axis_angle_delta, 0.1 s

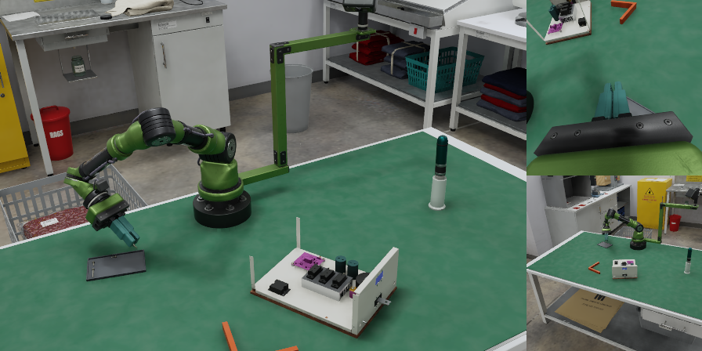R 128 -303 85, 74 36 -56, 44 -90 1, 5. Camera 1417 -569 905, -79 40 -46, 47 88 -4

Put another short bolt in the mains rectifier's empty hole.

position: 1.3 0.4 1.0; rotation: -0.13 0.21 0.97 9.3; gripper: 0.6
